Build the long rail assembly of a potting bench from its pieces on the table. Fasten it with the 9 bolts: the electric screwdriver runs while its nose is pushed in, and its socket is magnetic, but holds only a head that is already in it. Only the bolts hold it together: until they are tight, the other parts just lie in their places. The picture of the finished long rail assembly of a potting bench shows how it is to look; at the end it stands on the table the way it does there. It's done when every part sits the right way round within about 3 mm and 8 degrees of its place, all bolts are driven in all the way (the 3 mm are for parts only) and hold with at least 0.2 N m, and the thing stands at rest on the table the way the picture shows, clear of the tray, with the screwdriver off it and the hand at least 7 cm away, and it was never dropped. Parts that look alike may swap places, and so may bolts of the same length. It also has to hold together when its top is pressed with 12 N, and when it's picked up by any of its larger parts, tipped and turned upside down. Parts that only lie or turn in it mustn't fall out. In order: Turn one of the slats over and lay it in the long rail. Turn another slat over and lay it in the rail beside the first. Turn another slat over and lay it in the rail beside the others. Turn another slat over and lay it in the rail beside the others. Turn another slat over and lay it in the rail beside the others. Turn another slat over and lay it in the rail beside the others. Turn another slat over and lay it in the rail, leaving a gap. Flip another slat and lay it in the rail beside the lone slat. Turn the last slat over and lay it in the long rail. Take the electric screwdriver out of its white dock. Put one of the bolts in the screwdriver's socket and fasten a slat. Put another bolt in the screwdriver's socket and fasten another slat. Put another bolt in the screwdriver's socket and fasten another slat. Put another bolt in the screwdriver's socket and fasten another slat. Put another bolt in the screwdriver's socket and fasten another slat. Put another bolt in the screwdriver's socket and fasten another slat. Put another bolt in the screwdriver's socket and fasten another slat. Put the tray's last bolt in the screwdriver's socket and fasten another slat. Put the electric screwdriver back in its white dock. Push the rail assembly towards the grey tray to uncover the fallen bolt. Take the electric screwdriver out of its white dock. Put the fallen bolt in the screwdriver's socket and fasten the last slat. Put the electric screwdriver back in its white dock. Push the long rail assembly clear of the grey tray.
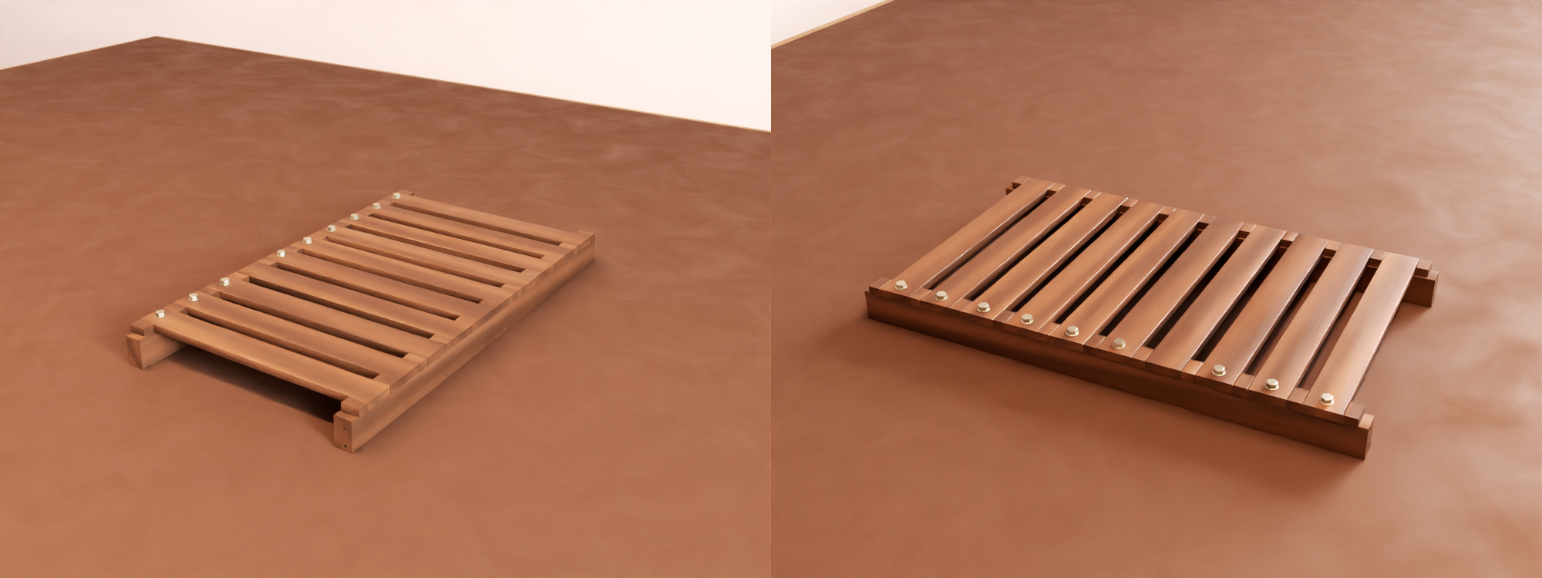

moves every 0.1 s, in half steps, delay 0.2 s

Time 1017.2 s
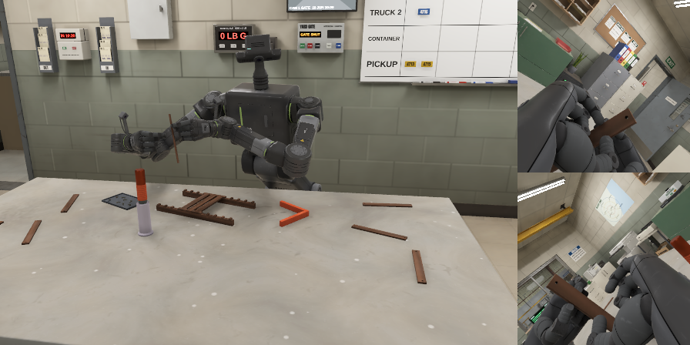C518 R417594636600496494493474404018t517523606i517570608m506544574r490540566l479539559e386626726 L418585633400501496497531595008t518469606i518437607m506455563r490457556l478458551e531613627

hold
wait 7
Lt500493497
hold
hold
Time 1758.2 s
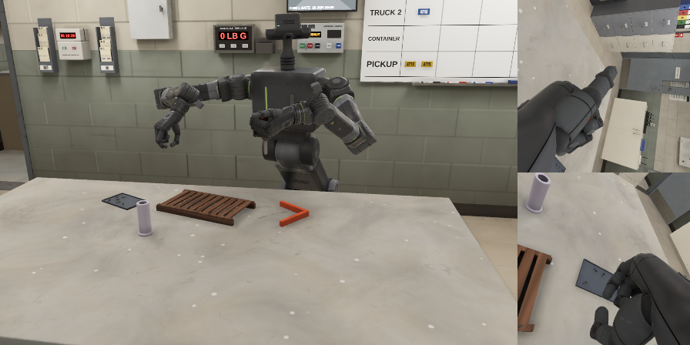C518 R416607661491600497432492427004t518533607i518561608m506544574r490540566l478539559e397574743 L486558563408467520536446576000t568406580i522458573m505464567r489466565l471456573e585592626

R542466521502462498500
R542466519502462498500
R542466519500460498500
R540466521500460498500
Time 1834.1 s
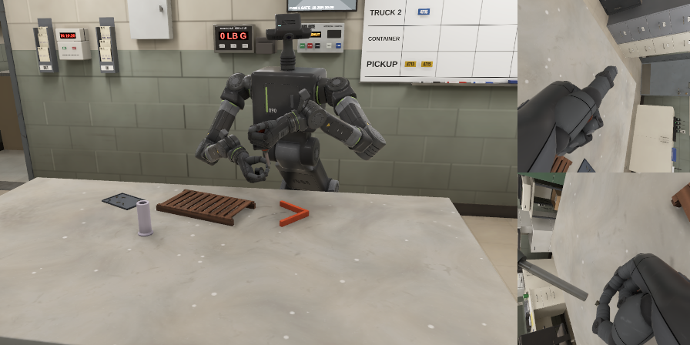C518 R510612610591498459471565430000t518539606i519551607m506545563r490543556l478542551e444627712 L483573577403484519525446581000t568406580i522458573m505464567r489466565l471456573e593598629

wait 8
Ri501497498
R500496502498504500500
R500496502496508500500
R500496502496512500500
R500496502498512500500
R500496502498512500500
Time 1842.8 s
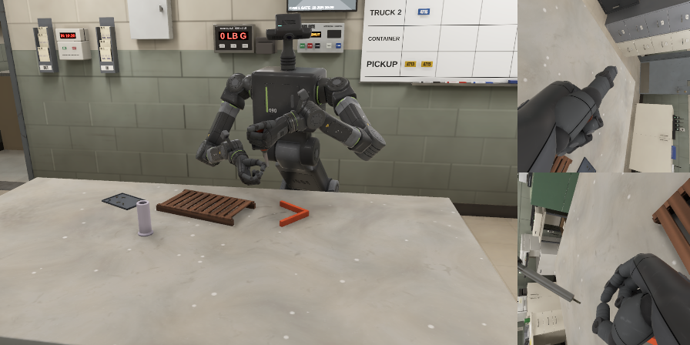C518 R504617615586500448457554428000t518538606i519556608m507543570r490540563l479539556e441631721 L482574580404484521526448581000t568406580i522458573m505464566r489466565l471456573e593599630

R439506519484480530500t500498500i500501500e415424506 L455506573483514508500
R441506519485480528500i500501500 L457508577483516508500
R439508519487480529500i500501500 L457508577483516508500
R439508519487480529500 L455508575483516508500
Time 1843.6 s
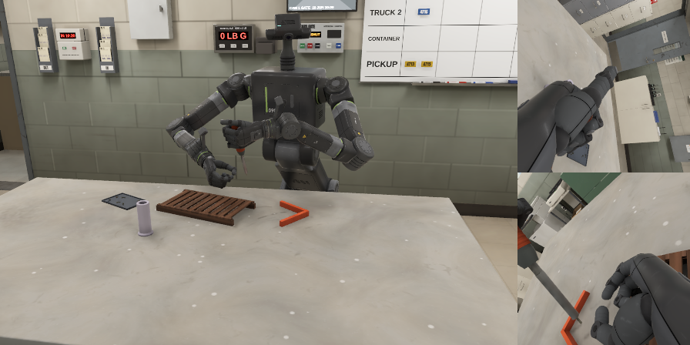C518 R477625623591529471464520409002t518534607i518560608m507544574r490540566l478539560e412607726 L464578609413480545549472583000t568406580i522458573m505464566r489466565l471456573e585610635

R446506518485480528500t500499500i500501500 L457508572483516510500
R448508518487480529500 L456512569483516508500
R448510518486480531500t500499500 L454510567485516508500
R448510516486480531500 L454510567485516508500
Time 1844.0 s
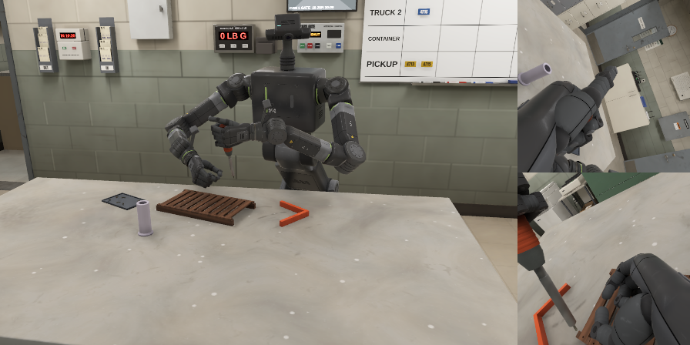C518 R463629627587545479475503403003t518534606i518560608m507544574r490540566l478539560e411606730 L454581624420480556559486579000t568406580i522458573m505464566r489466565l471456573e578614637

R448508516484480530500t500499500i499501500 L454508569483514508500e457504509
R448508516485480528500 L455508571483514508500
R446510518487480529500t500499500 L457506572483516508500
R447510520486480531500 L459510574483516508500
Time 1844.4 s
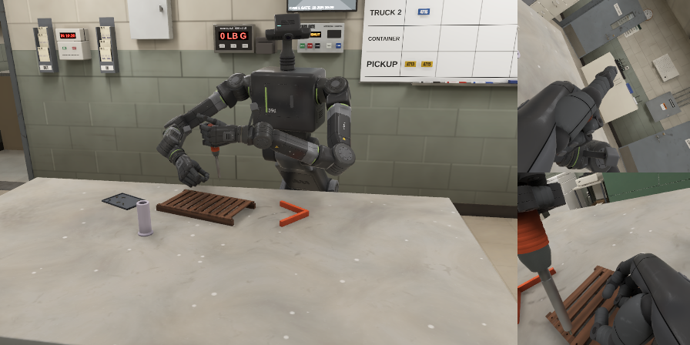C518 R450632630578561485490489401005t517533606i518561608m507544574r490540566l478539560e410605731 L445584639428483567568499573000t568406580i522458573m505464566r489466564l471456573e570616640

R447510520486480531500t500499500i500501500 L462512570483514508500
R449520520487480529500e494488501 L469528559485510506500
R454528515487482525500 L477538542489508505500
R471538509492490517500 L489542521
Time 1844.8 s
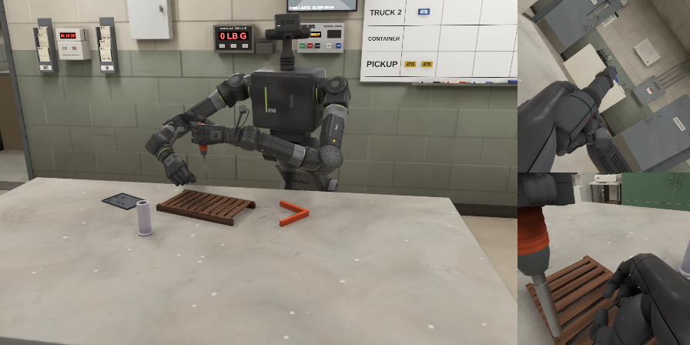C518 R437636634565575489508478403006t517532606i518562608m507544574r490540566l478539560e408603732 L435587654437487576576512565000t568406580i522458573m505464566r489466564l471456573e560619645

R489540505497496508500 L497532508
R500526502 L502516500498500500500
hold
hold
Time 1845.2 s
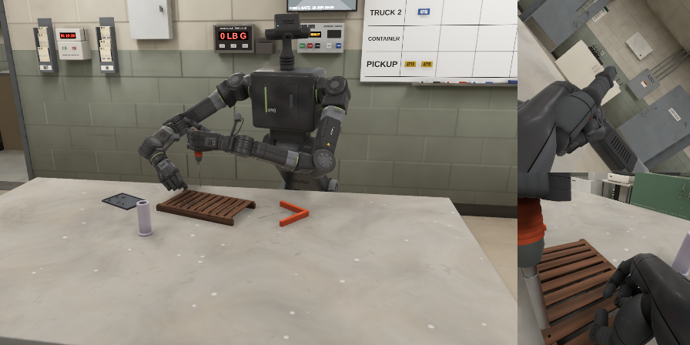C518 R429644635556582489519474405007t517531606i518563608m507544574r490540566l478539560e409604732 L432595660440489579577516561000t568406580i522458573m505464566r489466564l471456573e556624652

hold
hold
hold
hold
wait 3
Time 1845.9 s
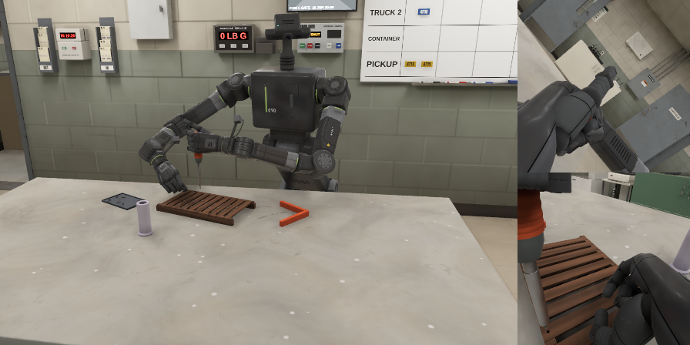C518 R428645635556582489519474405007t517531606i518563608m507544574r490540566l478539560e409604731 L432596660440489579578516561000t568406580i522458573m505464566r489466564l471456573e556624652

hold
hold
hold
hold
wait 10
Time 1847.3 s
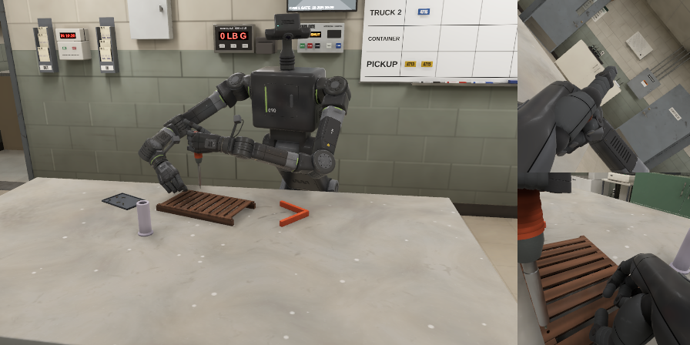C518 R428645635556582489519474405007t517531606i518563608m507544574r490540566l478539560e409604731 L432596660440489579578516561000t568406580i522458573m505464566r489466564l471456573e556624652

hold
hold
hold
hold
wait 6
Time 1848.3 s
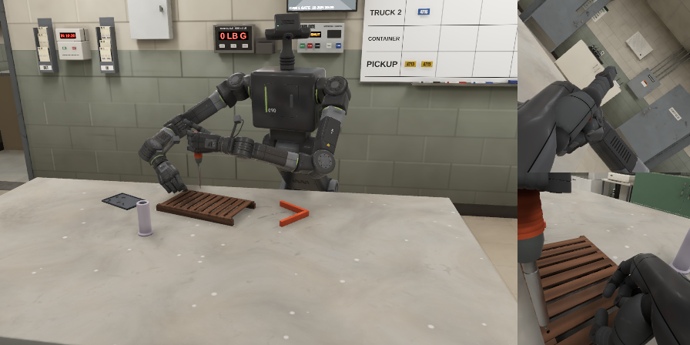C518 R428645635556582489519474405007t517531606i518563608m507544574r490540566l478539560e409604731 L432596660440489579578516561000t568406580i522458573m505464566r489466564l471456573e556624652

hold
hold
hold
hold
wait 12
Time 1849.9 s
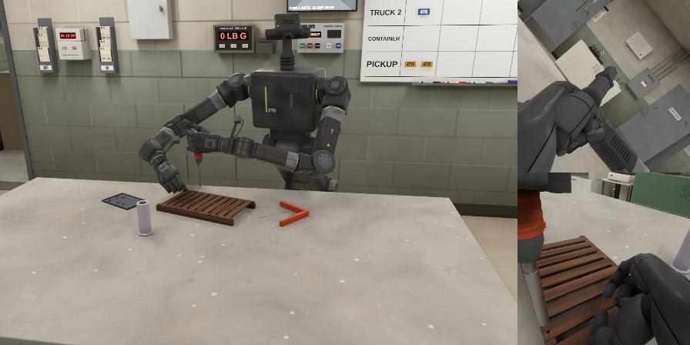C518 R428645635556582489519474405007t517531606i518563608m507544574r490540566l478539560e409604731 L432596660440489579578516561000t568406580i522458573m505464566r489466564l471456573e556624652

hold
hold
hold
hold
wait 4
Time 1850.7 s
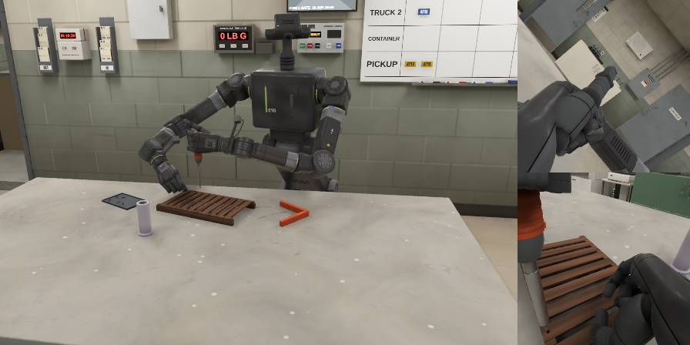C518 R428645635556582489519474405007t517531606i518563608m507544574r490540566l478539560e409604731 L432596660440489579578516561000t568406580i522458573m505464566r489466564l471456573e556624652

hold
hold
hold
hold
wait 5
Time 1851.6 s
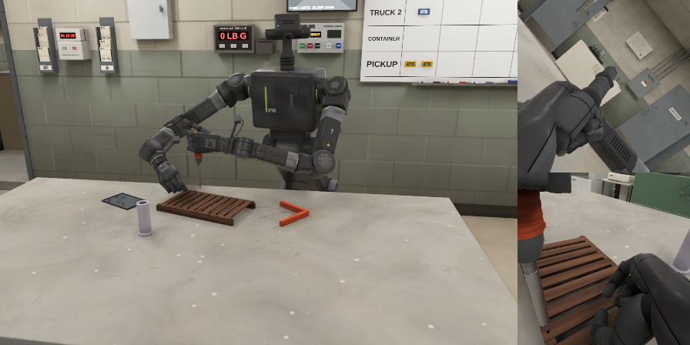C518 R428645635556582489519474405007t517531606i518563608m507544574r490540566l478539560e409604731 L432596660440489579578516561000t568406580i522458573m505464566r489466564l471456573e556624652

hold
hold
hold
hold
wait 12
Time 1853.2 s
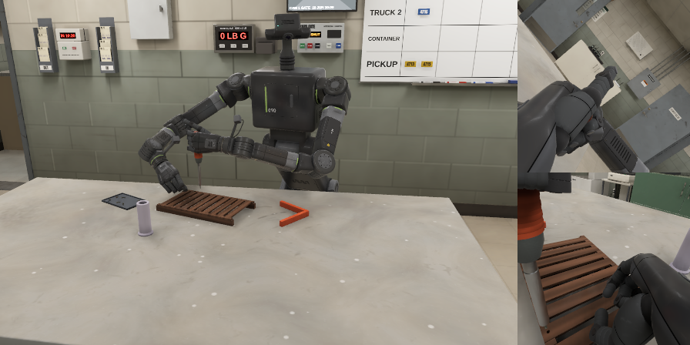C518 R428645635556582489519474405007t517531606i518563608m507544574r490540566l478539560e409604731 L432596660440489579578516561000t568406580i522458573m505464566r489466564l471456573e556624652

hold
hold
hold
hold
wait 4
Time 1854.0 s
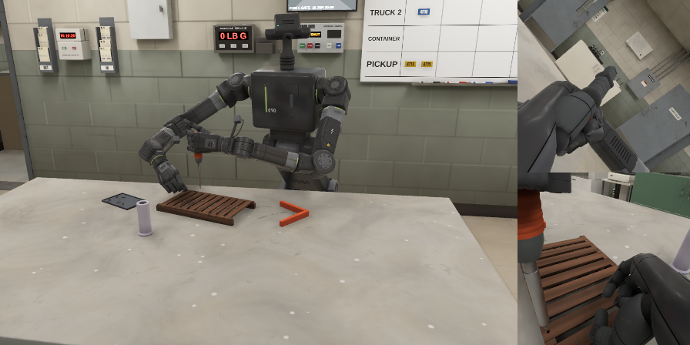C518 R428645635556582489519474405007t517531606i518563608m507544574r490540566l478539560e409604731 L432596660440489579578516561000t568406580i522458573m505464566r489466564l471456573e556624652

hold
hold
hold
hold
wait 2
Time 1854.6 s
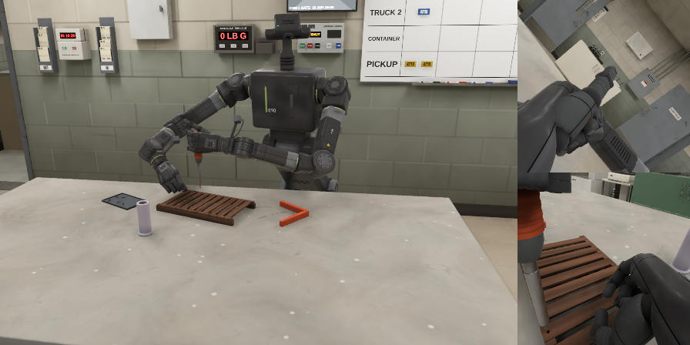C518 R428645635556582489519474405007t517531606i518563608m507544574r490540566l478539560e409604731 L432596660440489579578516561000t568406580i522458573m505464566r489466564l471456573e556624652

hold
hold
hold
hold
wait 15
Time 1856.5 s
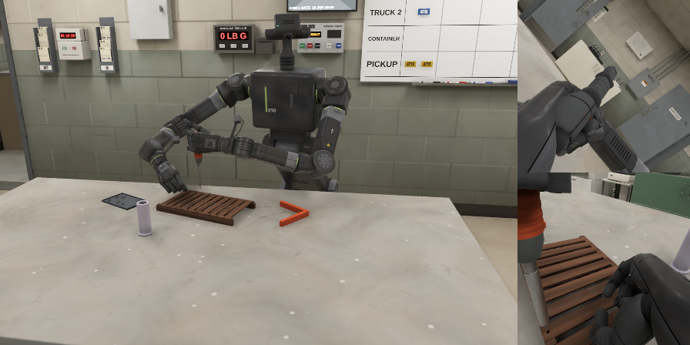C518 R428645635556582489519474405007t517531606i518563608m507544574r490540566l478539560e409604731 L432596660440489579578516561000t568406580i522458573m505464566r489466564l471456573e556624652

hold
hold
hold
hold
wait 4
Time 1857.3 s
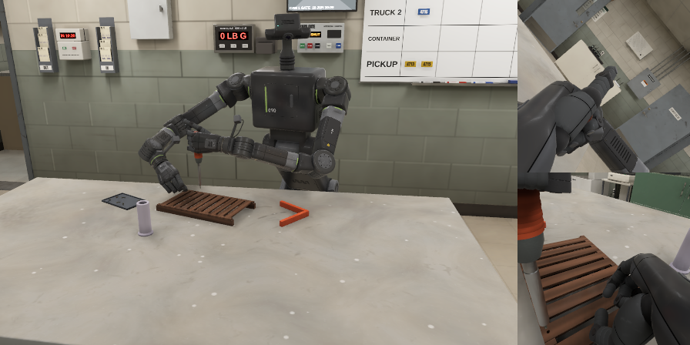C518 R428645635556582489519474405007t517531606i518563608m507544574r490540566l478539560e409604731 L432596660440489579578516561000t568406580i522458573m505464566r489466564l471456573e556624652

L504498500
L504504498
L506510497
L504510498
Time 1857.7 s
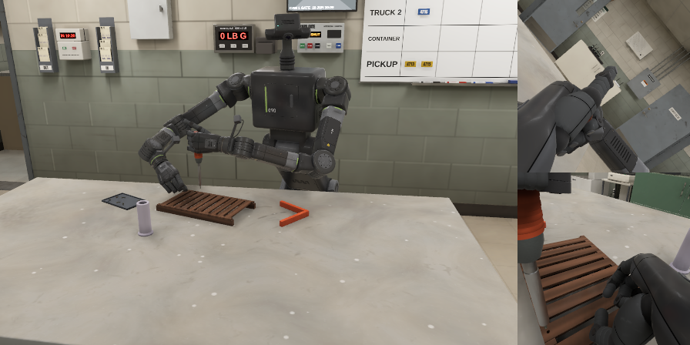C518 R428645635556582489519474405007t517531606i518563608m507544574r490540566l478539560e409604731 L432596660440489579578516561000t568406580i522458573m505464566r489466564l471456573e556624652

L504510500
L502508500r500499496
L502506500
L502502500
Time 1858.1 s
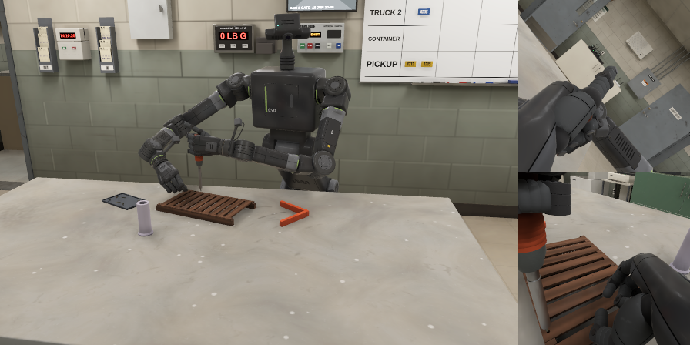C518 R428645635556582489519474405007t517531606i518563608m507544574r490540566l478539560e409604731 L433599659440489579578516561000t568406580i522458573m505464566r489466564l471456573e556626654

L504502500
hold
L506500501
hold
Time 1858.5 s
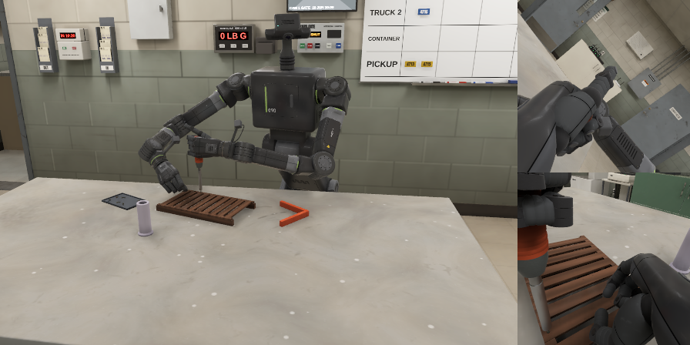C518 R428645635556582489519474405007t517531606i518563608m507544574r490540566l478539560e409604731 L433600659440489579578516561000t568406580i522458573m505464566r489467564l471456573e556626655

L504500504
hold
L500498504
hold
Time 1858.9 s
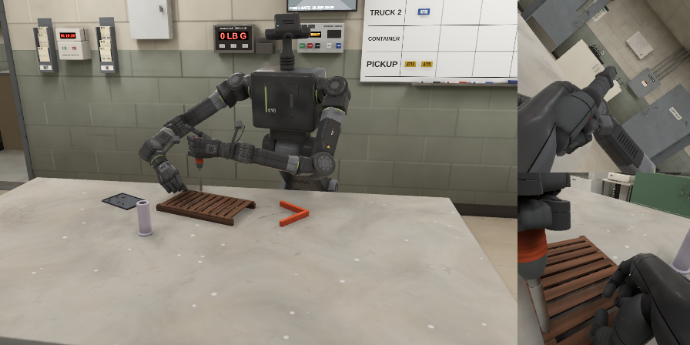C518 R428645635556582489519474405007t517531606i518563608m507544574r490540566l478539560e409604731 L433601659440489579578516561000t568406580i522458573m505464566r489467564l471456573e556627655

L498498500
hold
L502498498
L504498498m500498495
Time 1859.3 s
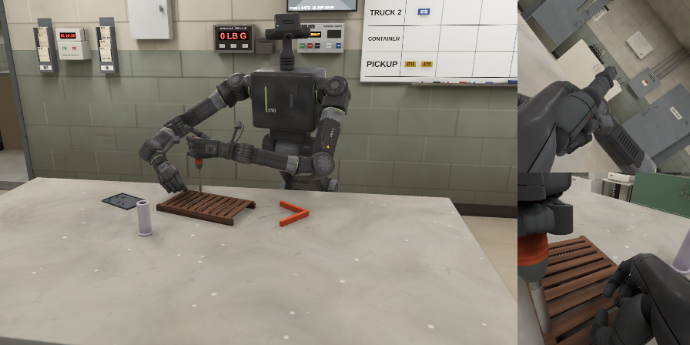C518 R429645635556582489519474405007t517531606i518563608m507544574r490540566l478539560e409604731 L432601659440489579578516561000t568406580i522458573m505464566r489467564l471456573e556627656

L504498498
L504498500
L504500502
hold
hold
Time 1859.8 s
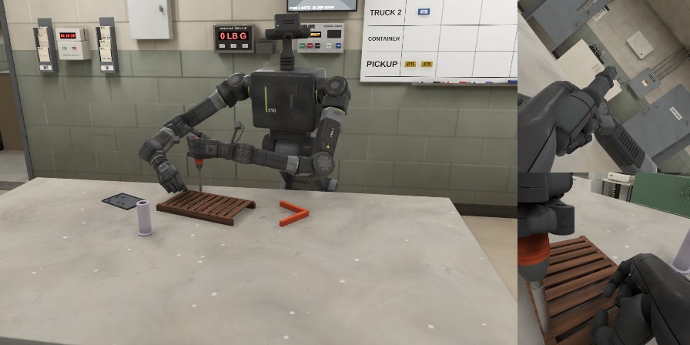C518 R428645635556582489519474405007t517531606i518563608m507544574r490540566l478539560e409604731 L432601659440489579578516561000t568406580i522458573m505465566r489467564l471456573e556627656

hold
hold
hold
hold
Le468530563
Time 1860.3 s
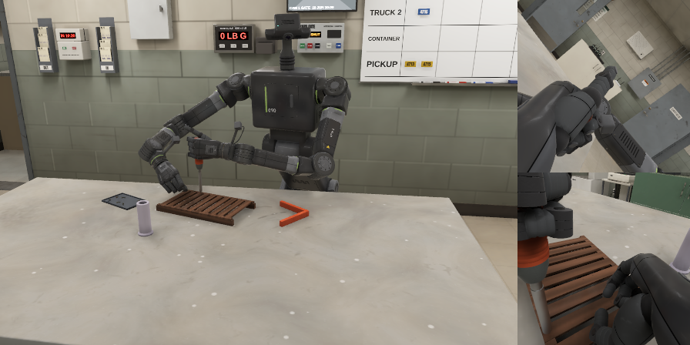C518 R428645635556582489519474405007t517531606i518563608m507544574r490540566l478539560e409604731 L432602659440489579578516561000t568406580i522458573m505465566r489467564l471456573e556627656

hold
hold
hold
hold
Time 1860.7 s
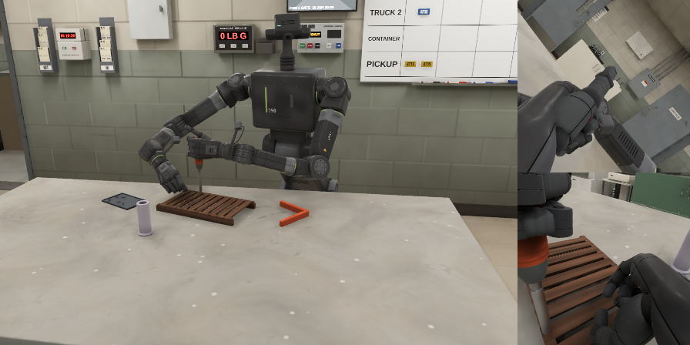C518 R429645635556582489519474405007t517531606i518563608m507544574r490540566l478539560e409604731 L432602659440489579578516561000t568406580i522458573m505465566r489467564l471456573e552631664

L504498500i500499498m500498499r500499499l500500498
L504502502
L502504502i501499495m501498494r500499495
L502508500
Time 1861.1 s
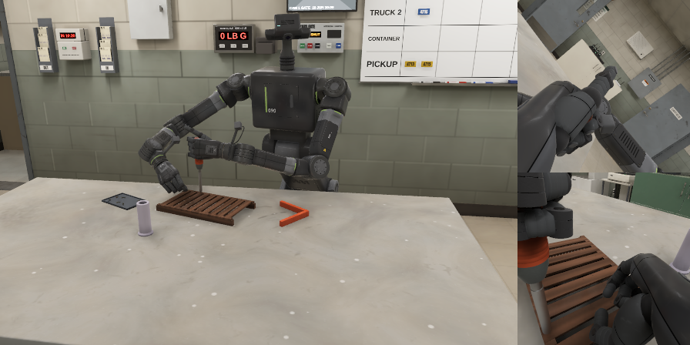C518 R429645635556582489519474405007t517531606i518563608m507544574r490540566l478539560e409604731 L433602659440489579578516561000t568406580i522458573m505465566r489467564l471456573e552631664

hold
Li500499495
hold
L502506500l500500498
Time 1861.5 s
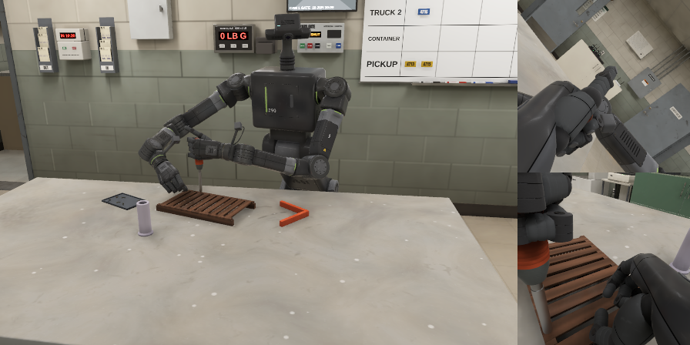C518 R429645636556582489519474405007t517531606i518563608m507544574r490540566l478539560e409604731 L432602659440489579578517561000t568406580i522459573m505465565r489467563l471457573e552631664

hold
hold
L504506498
hold
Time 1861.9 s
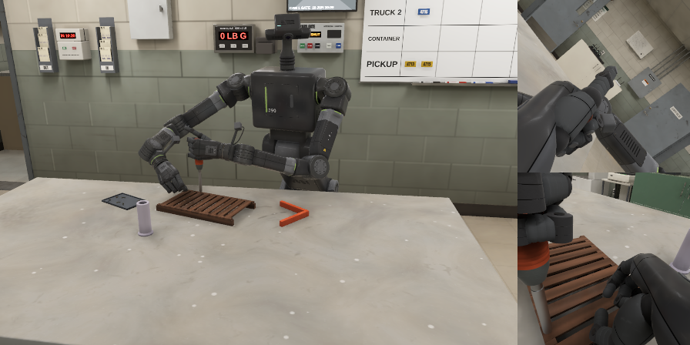C518 R429645636556582489519474405007t517531606i518563608m507544574r490540566l478539560e409604731 L432602659440490579578517561000t568406580i522459573m505465565r489467563l472457573e552631664

hold
hold
L502506500
hold
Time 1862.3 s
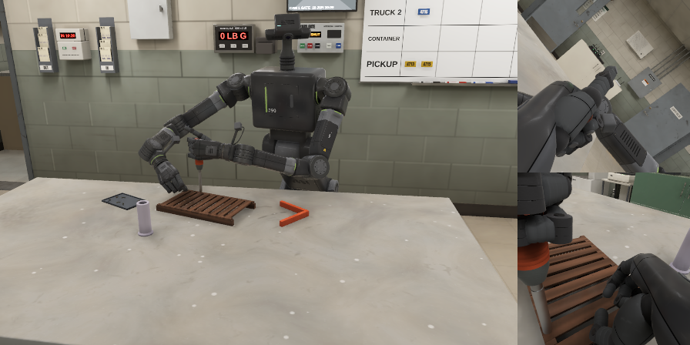C518 R429645636556582489519474405007t517531606i518563608m507544574r490540566l478539560e409604731 L432603659440490579578517561000t568406580i522459573m505465565r489467563l472457573e552631664

hold
L504506500
hold
hold
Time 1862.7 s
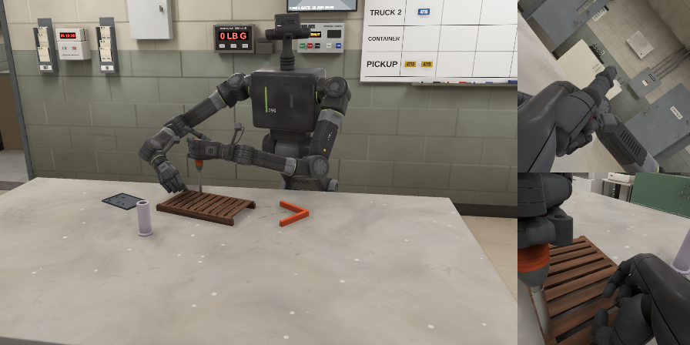C518 R429645635556582489519474405007t517531606i518563608m507544574r490540566l478539560e409604731 L432603659440490579578517561000t568406580i522459573m505465565r489467563l472457573e552631664

L504506498
hold
hold
L502508500
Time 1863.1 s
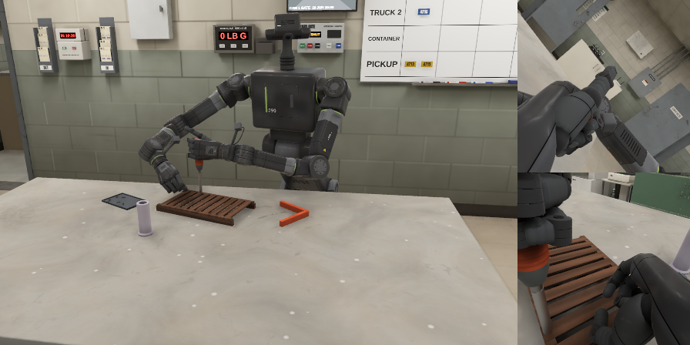C518 R429645635556582489519474405007t517531606i518563608m507544574r490540566l478539560e409604731 L432603659440490579578517561000t568406580i522459573m505465565r489467563l472457573e552631664

hold
L502506498
hold
hold
